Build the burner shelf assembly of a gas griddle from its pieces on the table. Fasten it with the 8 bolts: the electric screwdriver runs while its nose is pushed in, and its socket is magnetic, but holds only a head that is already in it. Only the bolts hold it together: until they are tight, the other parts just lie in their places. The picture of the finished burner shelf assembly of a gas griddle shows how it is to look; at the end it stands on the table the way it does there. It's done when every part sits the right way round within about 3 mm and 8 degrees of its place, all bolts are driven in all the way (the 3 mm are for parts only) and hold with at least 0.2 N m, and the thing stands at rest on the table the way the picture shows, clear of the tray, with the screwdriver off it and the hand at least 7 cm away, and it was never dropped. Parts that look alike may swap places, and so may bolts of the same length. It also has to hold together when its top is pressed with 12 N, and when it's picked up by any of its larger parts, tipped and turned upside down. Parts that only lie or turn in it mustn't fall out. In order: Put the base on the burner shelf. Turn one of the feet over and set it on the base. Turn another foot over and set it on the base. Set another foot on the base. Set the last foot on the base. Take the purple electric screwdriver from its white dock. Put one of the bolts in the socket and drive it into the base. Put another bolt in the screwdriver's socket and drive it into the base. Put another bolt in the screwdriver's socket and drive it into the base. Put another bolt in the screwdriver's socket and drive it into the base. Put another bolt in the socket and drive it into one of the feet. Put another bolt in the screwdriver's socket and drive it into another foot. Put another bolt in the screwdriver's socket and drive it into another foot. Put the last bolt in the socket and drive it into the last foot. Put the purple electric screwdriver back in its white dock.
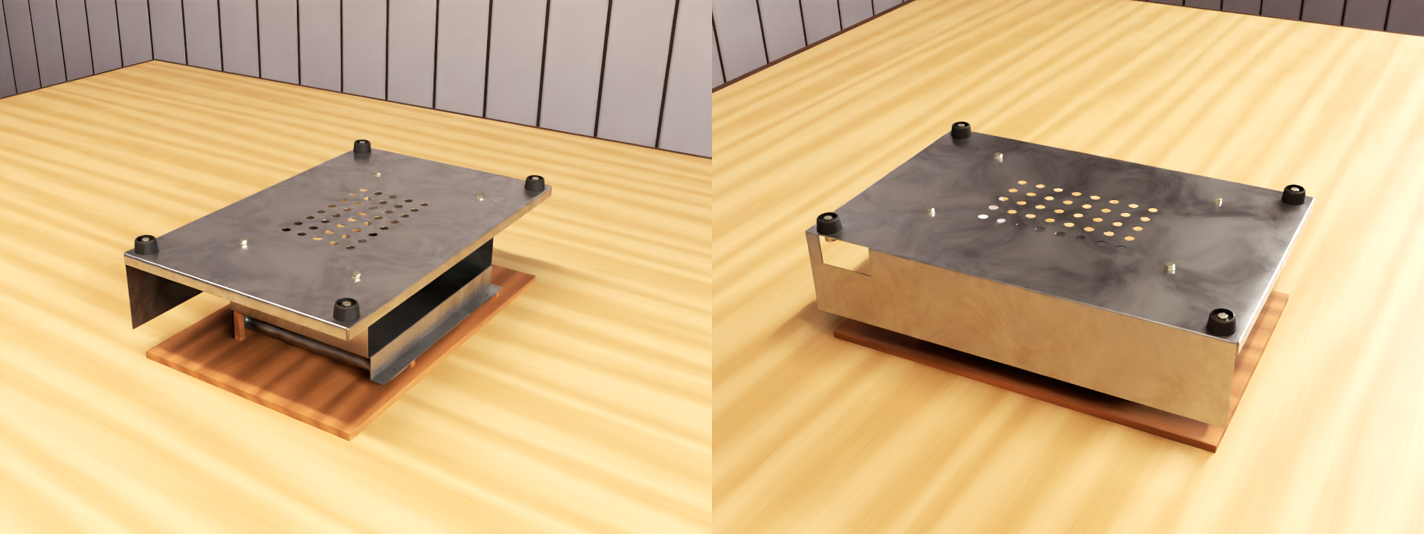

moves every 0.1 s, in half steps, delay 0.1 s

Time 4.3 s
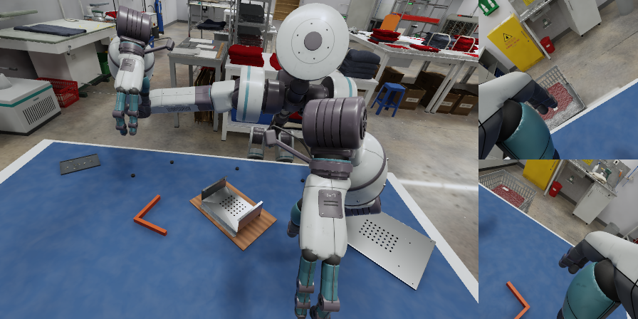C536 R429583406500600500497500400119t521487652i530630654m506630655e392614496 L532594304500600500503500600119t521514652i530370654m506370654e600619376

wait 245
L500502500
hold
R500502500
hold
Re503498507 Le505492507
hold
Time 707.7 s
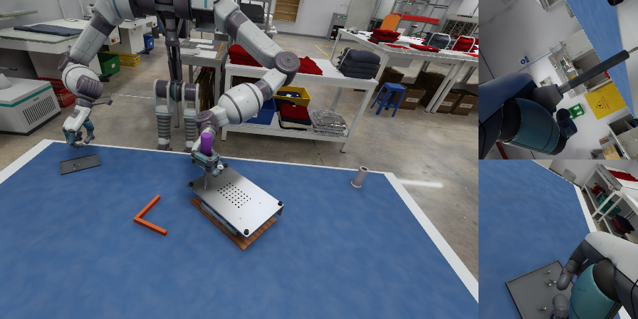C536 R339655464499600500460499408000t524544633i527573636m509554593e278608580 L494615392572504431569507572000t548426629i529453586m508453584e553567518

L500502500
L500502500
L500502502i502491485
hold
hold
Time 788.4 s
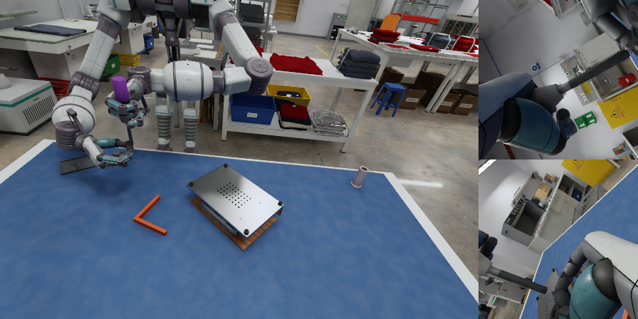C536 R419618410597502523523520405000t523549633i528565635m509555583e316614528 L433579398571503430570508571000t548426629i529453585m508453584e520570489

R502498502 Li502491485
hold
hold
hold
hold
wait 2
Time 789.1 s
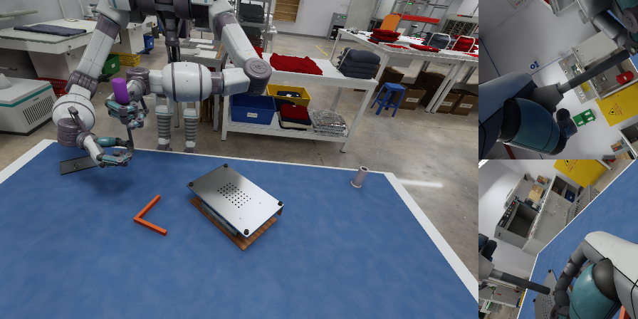C536 R419618410598502521520523405000t523549633i528565635m509555583e314614529 L433580398572503431569507572000t548426629i529453585m508453584e519571489

hold
hold
hold
hold
hold
hold
hold
hold
hold
hold
hold
Li502490486
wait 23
Li502490485
hold
hold
hold
hold
hold
hold
hold
hold
Li501490485
hold
hold
hold
hold
hold
hold
R500498500 Li502490485
R500496500
R500494500
R500494502
R500494500t501503498
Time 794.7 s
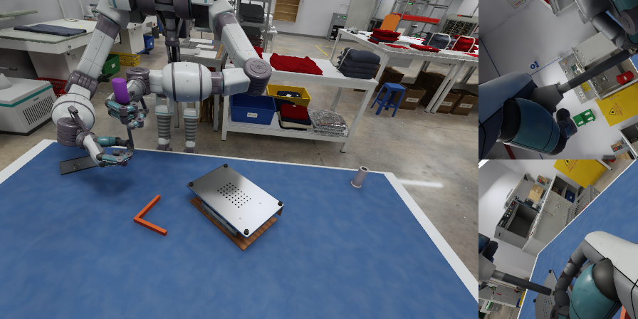C536 R419617410598502521520523405000t523549633i528565635m509555583e314613528 L433580398572503430569507572000t548426629i529453585m507453584e519571489

Lm501490488
R500496500
hold
Ri500498500
R502498502 Lm500490489
hold
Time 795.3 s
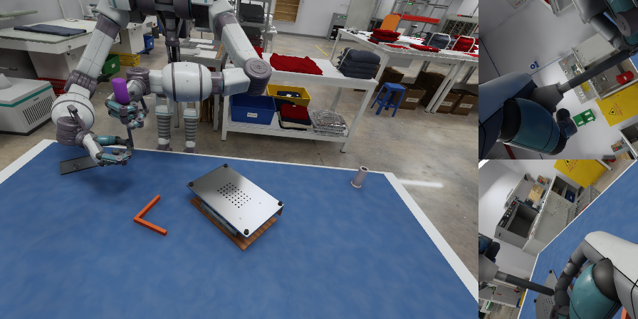C536 R419616410598502521520523405000t524549633i528565635m509555583e314613528 L433580398572503430569507572000t548426629i529453585m508453583e519571489

R500500502
R498500502
R498498500
L500498500500500502500
R500498498
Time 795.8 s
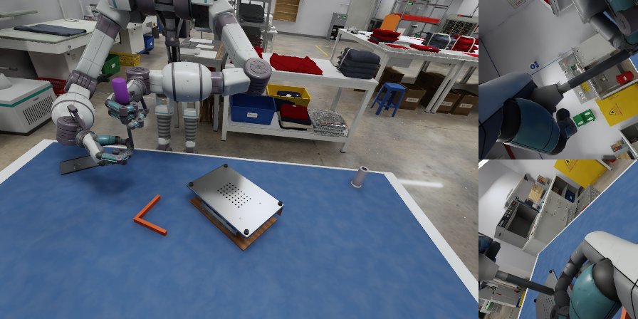C536 R418616410598502521520523405000t524549633i528564635m509555583e313613529 L433580398572503430569507572000t548426629i529453585m508453583e519571489

hold
R502498500
hold
R502498502
R500498502
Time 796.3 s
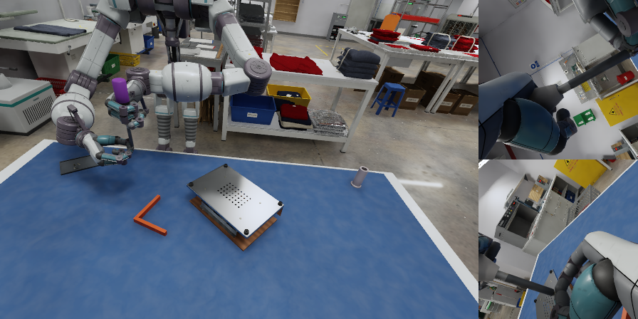C536 R419616410598502521520523405000t523549633i528564635m509555583e314613528 L433580398572503430569508572000t548426629i529453585m508453583e519571489

R498498502
hold
hold
R500498500
hold
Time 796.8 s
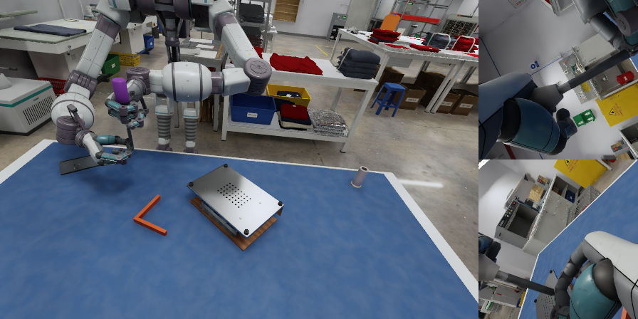C536 R418616410598502521520523405000t523549633i528564636m509555583e313613528 L433580398572503430569508572000t548426629i529453585m508453583e519571489

R500496500
hold
R500498500
R500502500
hold
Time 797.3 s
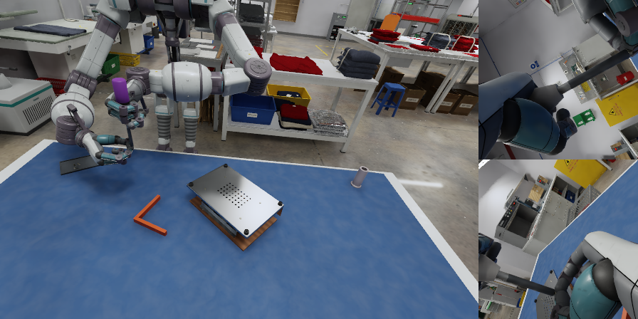C536 R418616410598502521520523405000t523549633i528564636m509555583e313613528 L433580398572503430569508572000t548426629i529453585m508453583e519571489

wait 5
Lm500489489
hold
Li502490486
hold
hold
hold
R502502500
hold
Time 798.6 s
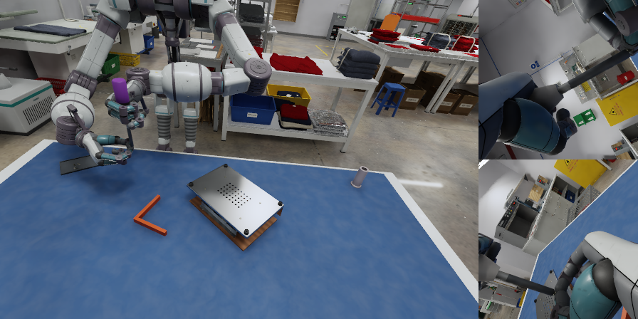C536 R418616410598502521520523405000t523549633i528564636m509555583e313613528 L433580398572503430569508572000t548426629i529453586m508453583e519571489

hold
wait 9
R500502500 Li502491485
hold
hold
hold
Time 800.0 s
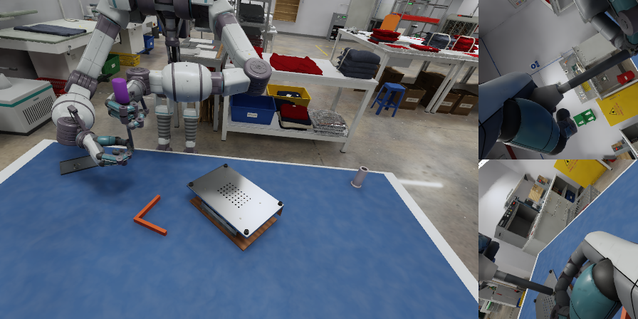C536 R419617410598502521520523405000t523549633i528564636m509555583e314613528 L433580398572503430569508572000t548426629i529453585m508453583e519571489

hold
hold
hold
hold
hold
hold
hold
hold
R500502500
R500504500
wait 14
Lm501490489
hold
Ri500498499
hold
hold
Li501490486m500490489
hold
hold
hold
